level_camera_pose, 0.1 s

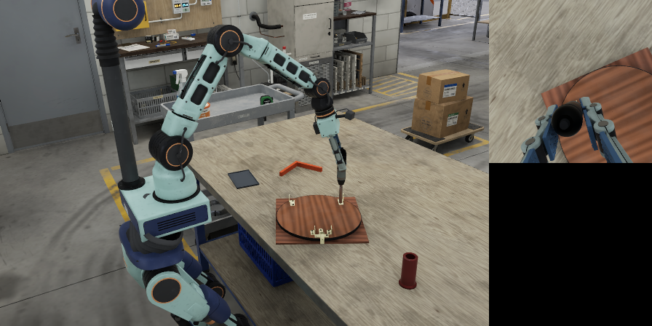R 296 688 1476, 30 95 -5, -21 1 -98, 30. Base. Camera 1635, -3 41 91, 100 6 0
R574672619530595495479501402030 B500500500

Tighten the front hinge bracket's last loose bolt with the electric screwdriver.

R574674619530595495479502402015
